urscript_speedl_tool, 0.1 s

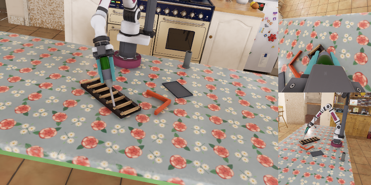R -67 508 927, 27 81 -53, -95 31 0, 37. Camera 644, 6 51 86, 99 -12 0

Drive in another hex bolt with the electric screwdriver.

speedl(in_tool([0.046, -0.025, -0.077, 0.00, 0.00, 0.00]), a=5)
rq_move(254)
